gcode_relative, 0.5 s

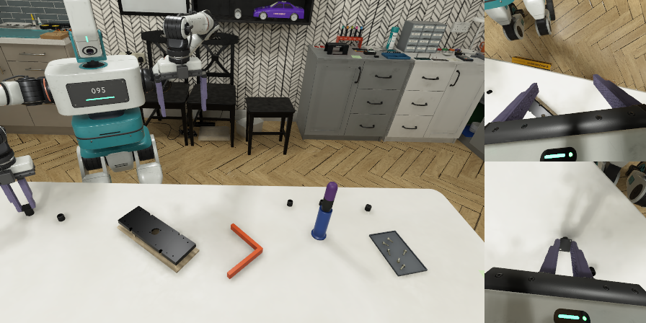R 432 -274 38, 0 -1 -100, -15 99 -1, 25. L 401 269 284, 0 1 -100, 0 100 1, 128. Base. Camera 1307 100 718, -75 33 -58, 38 93 4

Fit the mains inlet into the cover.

T1 G91 G1 X-0.2 Y-0.1 Z18.1 A0.0 B0.0 C0.0 S0.4
